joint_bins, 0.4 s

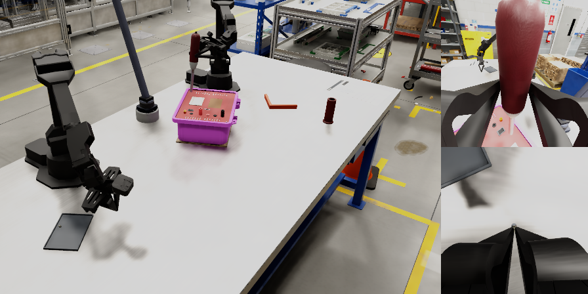R joints -27 7 120 24 57 -53, 384 -554 46, 13 32 -94, -23 93 29, 2. L joints 47 -9 113 86 55 80, 216 54 320, -23 -95 -19, -97 24 0, 34. Camera 1162 -1195 852, -47 72 -52, 83 56 3

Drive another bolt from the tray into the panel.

157 125 140 182 131 202 0 133 180 79 144 113 119 94
